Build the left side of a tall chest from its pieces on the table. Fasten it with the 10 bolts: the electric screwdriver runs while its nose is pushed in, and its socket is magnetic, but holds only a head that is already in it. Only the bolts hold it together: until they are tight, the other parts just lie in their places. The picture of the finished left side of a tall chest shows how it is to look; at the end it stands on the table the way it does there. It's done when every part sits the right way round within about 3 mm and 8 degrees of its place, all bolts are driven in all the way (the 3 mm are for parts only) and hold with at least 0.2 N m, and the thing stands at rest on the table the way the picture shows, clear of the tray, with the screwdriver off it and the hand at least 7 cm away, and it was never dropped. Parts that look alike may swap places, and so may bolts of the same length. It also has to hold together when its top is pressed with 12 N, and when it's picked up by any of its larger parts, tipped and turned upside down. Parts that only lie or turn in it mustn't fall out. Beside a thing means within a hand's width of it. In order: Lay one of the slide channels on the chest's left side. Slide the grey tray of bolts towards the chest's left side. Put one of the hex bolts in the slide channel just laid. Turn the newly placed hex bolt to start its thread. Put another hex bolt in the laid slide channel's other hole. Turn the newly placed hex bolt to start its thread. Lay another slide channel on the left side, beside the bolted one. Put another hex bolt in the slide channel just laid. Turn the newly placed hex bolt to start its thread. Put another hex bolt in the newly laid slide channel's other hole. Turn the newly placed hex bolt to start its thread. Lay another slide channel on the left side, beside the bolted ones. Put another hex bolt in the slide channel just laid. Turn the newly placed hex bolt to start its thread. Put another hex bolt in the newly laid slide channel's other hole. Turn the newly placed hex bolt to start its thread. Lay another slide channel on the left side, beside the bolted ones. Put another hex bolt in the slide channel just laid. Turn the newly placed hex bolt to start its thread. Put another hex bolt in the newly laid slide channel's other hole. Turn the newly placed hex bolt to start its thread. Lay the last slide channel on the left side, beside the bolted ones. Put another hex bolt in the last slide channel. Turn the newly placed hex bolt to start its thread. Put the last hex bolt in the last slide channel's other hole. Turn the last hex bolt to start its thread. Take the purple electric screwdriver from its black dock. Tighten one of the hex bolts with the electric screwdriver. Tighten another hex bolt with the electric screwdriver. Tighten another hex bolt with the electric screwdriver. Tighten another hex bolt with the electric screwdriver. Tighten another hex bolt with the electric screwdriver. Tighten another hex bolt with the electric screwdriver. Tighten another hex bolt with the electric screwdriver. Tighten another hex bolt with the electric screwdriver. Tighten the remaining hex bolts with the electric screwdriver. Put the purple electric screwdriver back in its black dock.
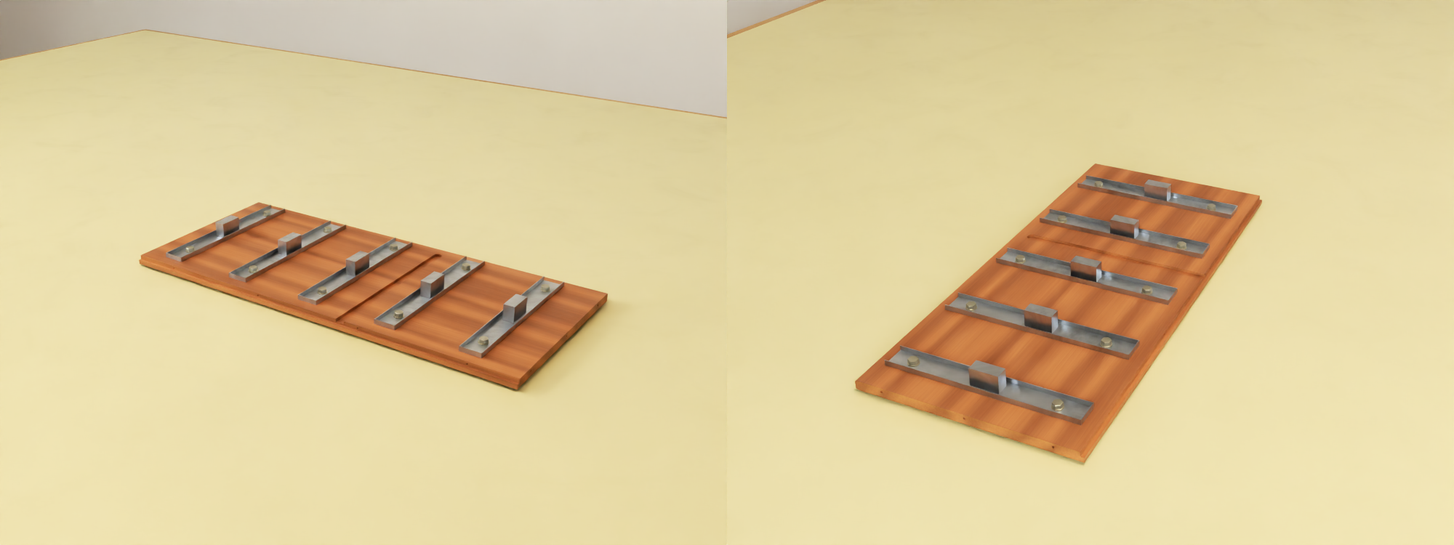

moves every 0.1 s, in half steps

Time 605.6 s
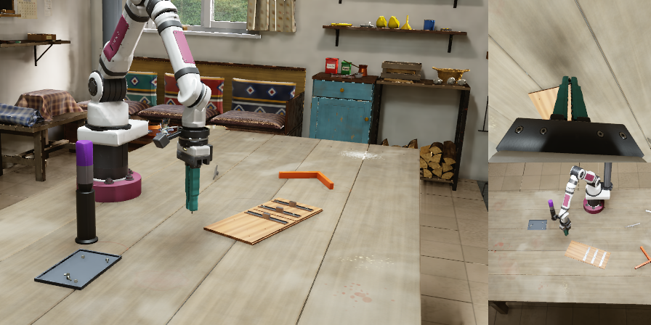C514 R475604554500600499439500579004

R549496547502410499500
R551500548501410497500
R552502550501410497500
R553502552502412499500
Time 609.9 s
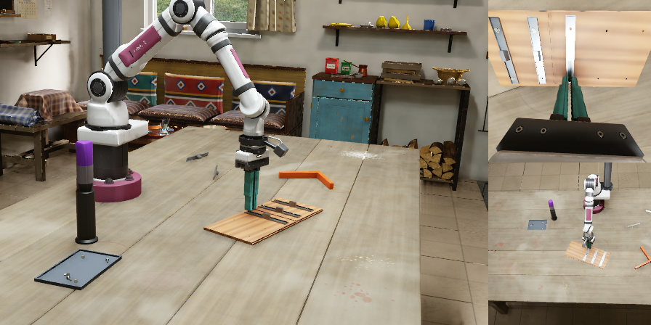C514 R507614587500600501433501425004

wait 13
R500502500
R500504500
R500504500
R500500500
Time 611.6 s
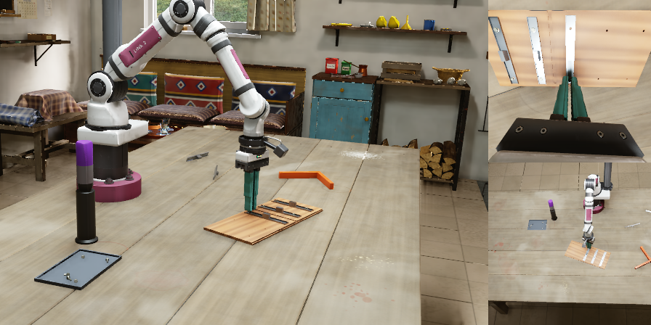C514 R507614587500600501433501425004

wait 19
R499500498
R499502498498500501500
hold
hold
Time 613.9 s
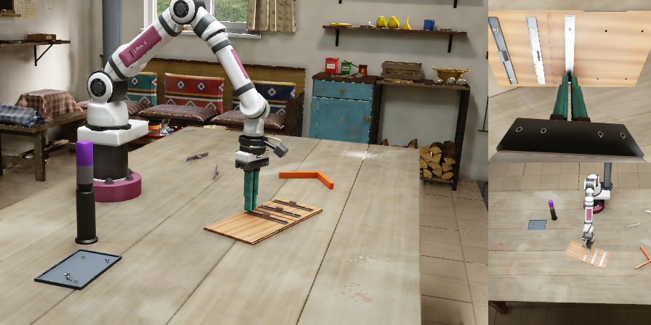C514 R507614587500600500433500425004

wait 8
R499502498
hold
hold
R500502500
hold
hold
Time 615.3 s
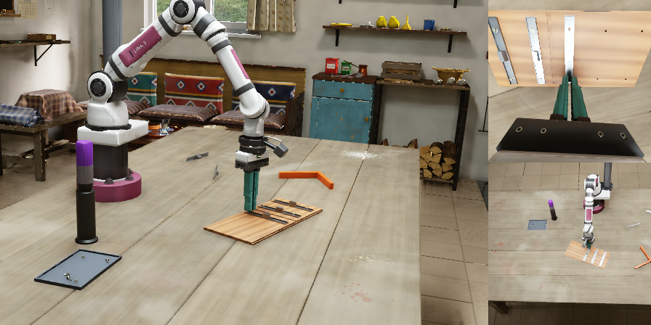C514 R507614587500600500433500425004

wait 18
R501502502
R502502504
hold
hold
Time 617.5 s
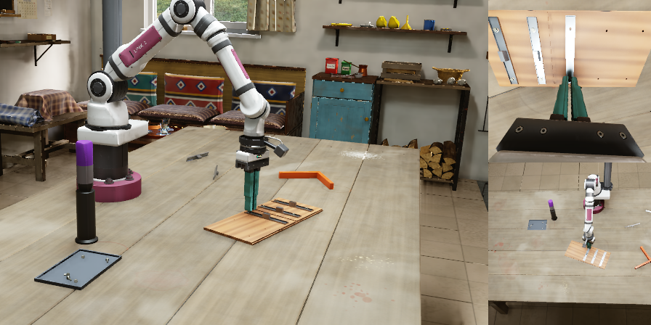C514 R507614587500600500433500425004

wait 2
R498502501
hold
R499502498
hold
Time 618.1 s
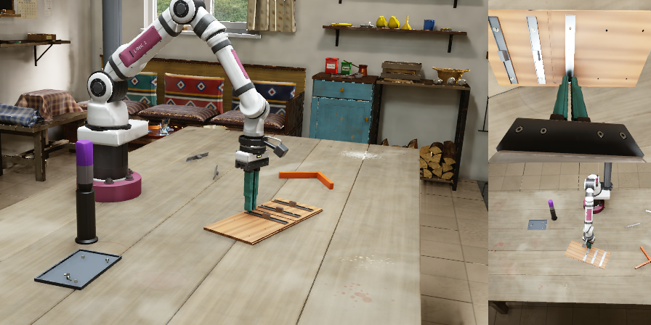C514 R507614587500600500433500425004

R502502499
hold
R503500501
R501502502
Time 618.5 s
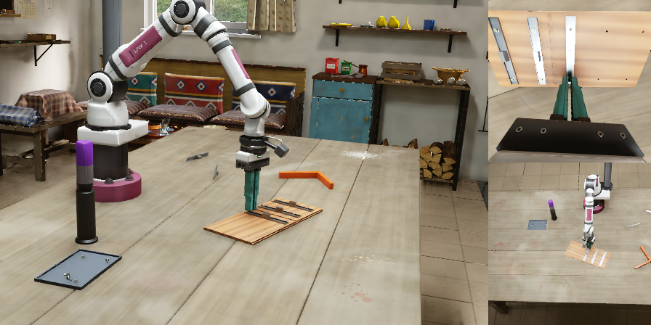C514 R507614587500600500433500425004

hold
R498502501
hold
R497502499
hold
R498500501
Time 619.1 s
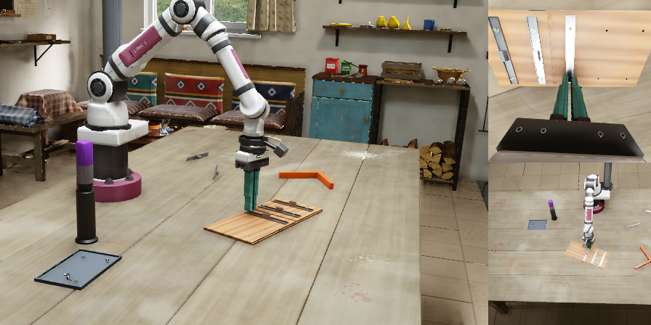C514 R507614587500600500433500425004

R498502501
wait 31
R493496508
R483488515
R485490514
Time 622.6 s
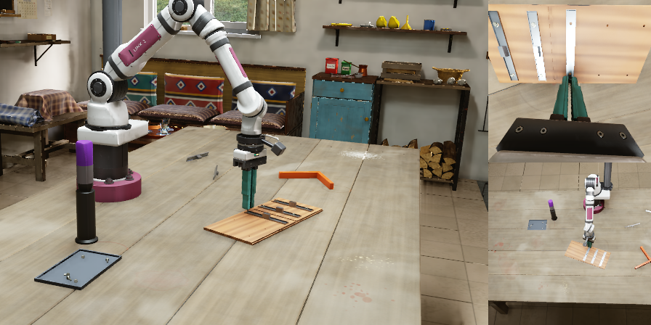C514 R505613589500600499433500425004

hold
hold
hold
hold
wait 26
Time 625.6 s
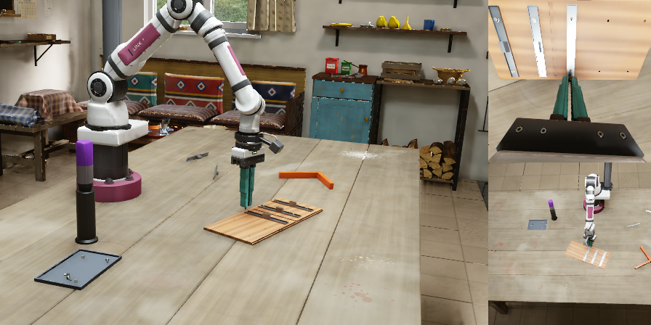C514 R504613589500600500433500425004

R503500496
R509502491
R512502489
R512504489
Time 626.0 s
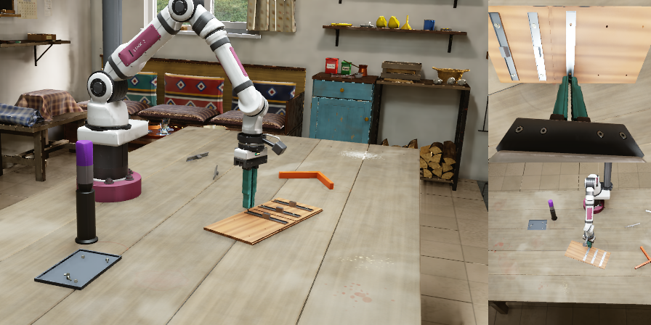C514 R506613588500600500433500425004

R511504490
R505504493
R503502496
hold
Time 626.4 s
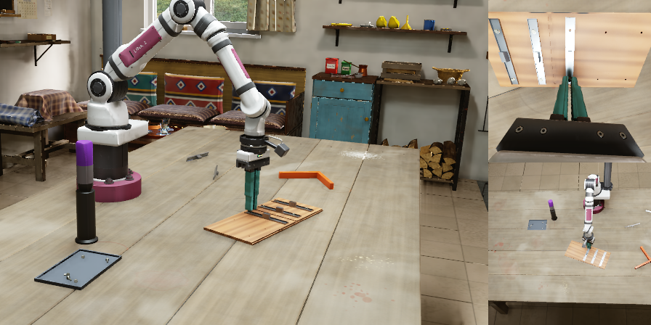C514 R507614586500600500433500425004

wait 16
R500502500
hold
R500504500
R500504500
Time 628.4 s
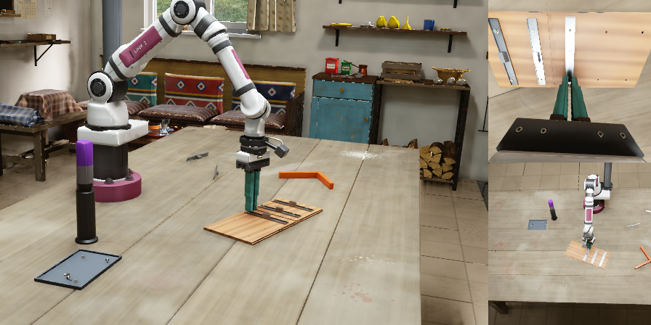C514 R507614587500600500433500425004

R500504500
R500504500
R500504500
R500504500
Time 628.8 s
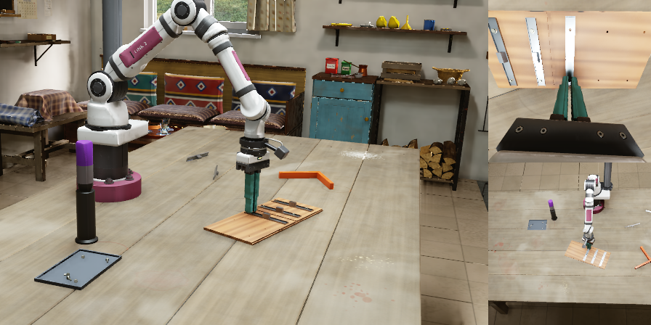C514 R507615587500600500433500425004

R500504500
R500500500
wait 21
R498502501
R496502502
R496504502
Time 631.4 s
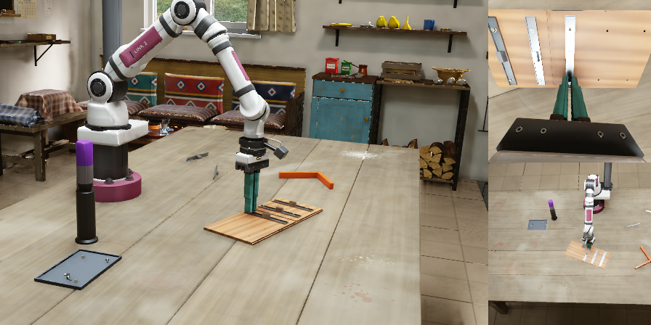C514 R507615587500600500433500425004

hold
R498504501
R496504502
hold
R497504499
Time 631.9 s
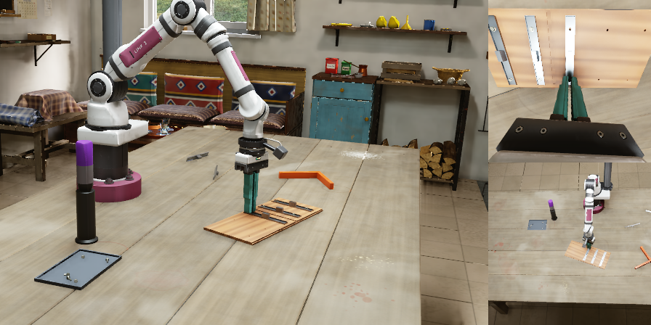C514 R507615587500600500433500425004

hold
R499504498
hold
R502504499
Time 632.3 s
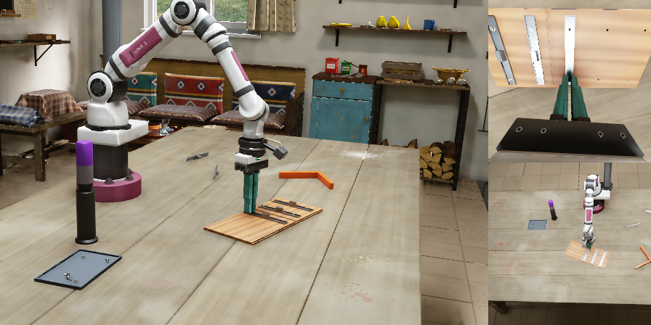C514 R507615587500600500433500425004

hold
hold
hold
hold
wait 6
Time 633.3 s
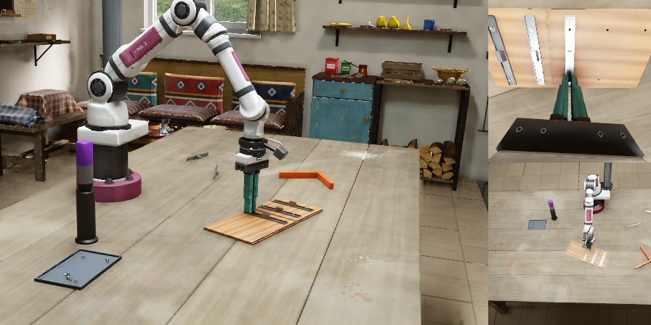C514 R507615587500600500433500425004

R502504499500508500500
R503504501500546500500
R500502500499586498500
R500502500499602498500
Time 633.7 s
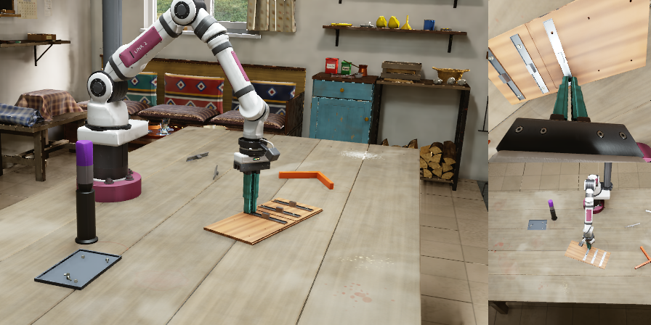C514 R507615587501600500408500461004

R500504500500604500500
R503504501500604500500
R503504501500604500500
R501504502502604499500
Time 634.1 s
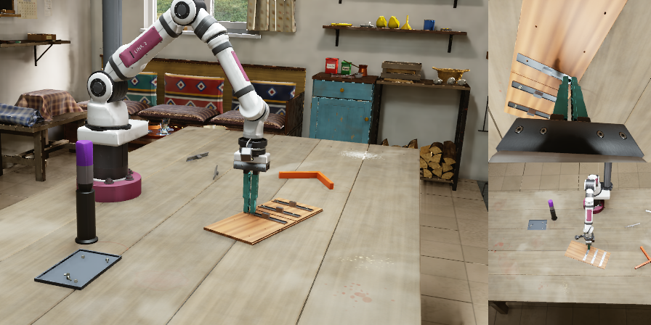C514 R507616586500600500407500538004

R500502500502604499500
R502502499500604500500
R502504499500604500500
R502504499499604498500
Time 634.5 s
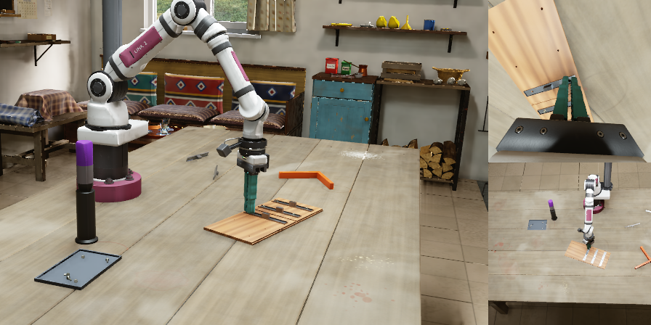C514 R507616586500600500462500592004

R502504499499604498500
R502502499500604500500
R500502500500604500500
R500502500499604498500
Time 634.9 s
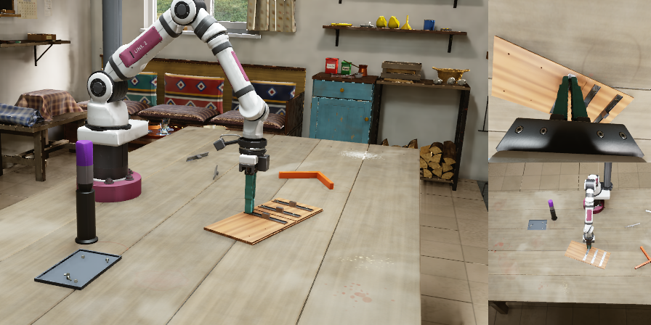C514 R507616586501600500539500592004

R500504500500604500500
R499504498500604500500
R499504498500604500500
R499504498500604500500
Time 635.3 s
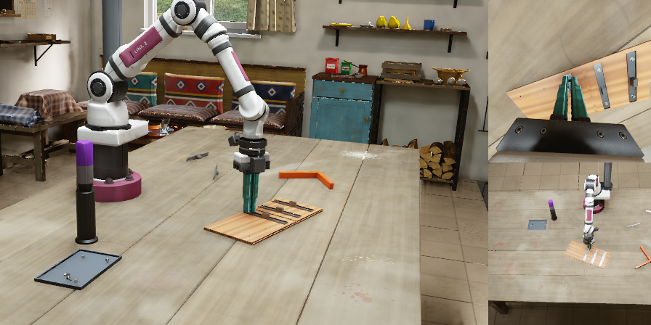C514 R506616586501600500593500537004

R498504501500604500500
R498504501500604500500
R497502499500604500500
R497504499501604502500
